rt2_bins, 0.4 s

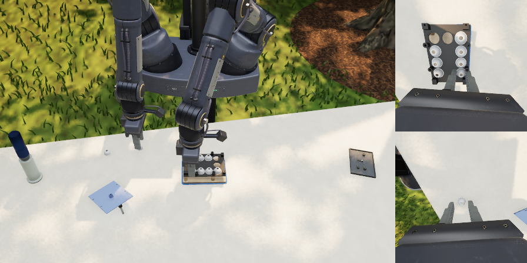R 372 -185 33, -1 0 -100, 100 -4 -1, 33. L 499 6 48, 0 1 -100, 100 -1 0, 22. Base. Camera 1233 56 920, -72 -3 -69, -5 100 0

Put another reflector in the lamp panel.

0 128 128 127 128 128 128 177 128 128 128 128 128 128 168 128 128 128
